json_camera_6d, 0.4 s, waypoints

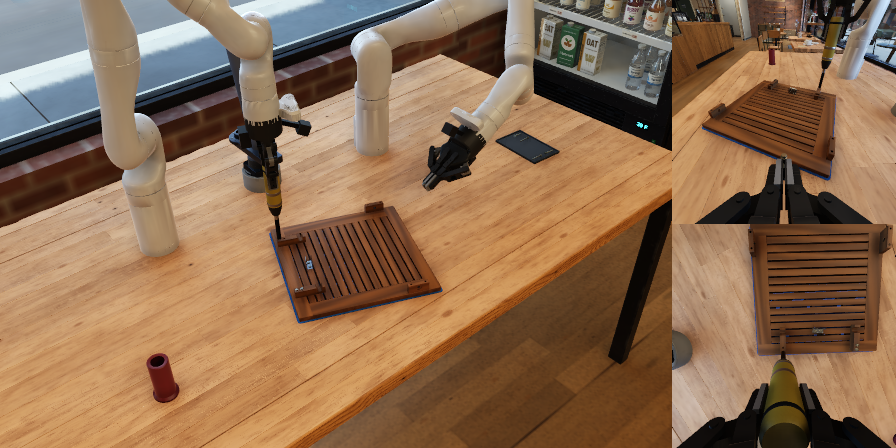R -140 -105 1474, 6 80 60, 23 57 -79, 33. L 225 -102 1607, -67 74 -8, -61 -49 62, 2. Camera 1770, -4 -79 -61
{"right": {"position": [-0.140, -0.105, 1.474], "rotation": [0.971, -0.189, 0.149, 0.232, 0.568, -0.790], "gripper": 0.033}, "left": {"position": [0.225, -0.102, 1.607], "rotation": [-0.420, -0.470, -0.777, -0.610, -0.488, 0.625], "gripper": 0.002}}

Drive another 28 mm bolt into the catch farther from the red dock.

{"right": {"position": [-0.139, -0.138, 1.452], "rotation": [0.971, -0.186, 0.151, 0.232, 0.568, -0.790], "gripper": 0.023}, "left": {"position": [0.225, -0.102, 1.607], "rotation": [-0.420, -0.470, -0.777, -0.610, -0.487, 0.625], "gripper": 0.000}}
